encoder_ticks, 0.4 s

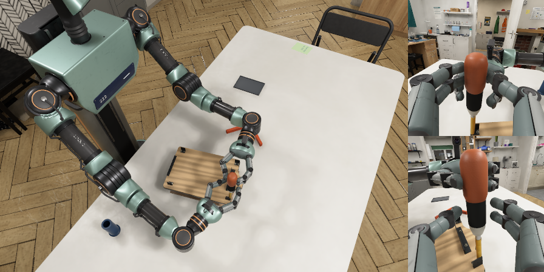R joints 47 9 38 96 -86 -5, 680 -98 207, 19 98 -1, 98 -19 0, 42, tips 0 -30 145, 12 29 147, -12 29 146. L joints 48 -9 45 82 -74 4, 680 -85 253, 16 -99 -2, -99 -16 0, 27, tips 0 22 145, 12 -23 146, -12 -23 146. Torso joints 671. Base. Camera 831 -444 1088, -32 46 -83, 86 51 -5
2586,2148,2478,3137,1070,1996,42,0,-30,145,12,29,147,-12,29,146,2592,1942,2565,2977,1202,2095,27,0,22,145,12,-23,146,-12,-23,146,671,0,0,2048

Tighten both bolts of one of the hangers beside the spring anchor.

2585,2148,2479,3136,1070,1996,43,0,-31,145,12,29,146,-12,30,146,2591,1943,2568,2977,1201,2097,12,0,-9,129,12,2,136,-12,1,137,671,0,0,2048
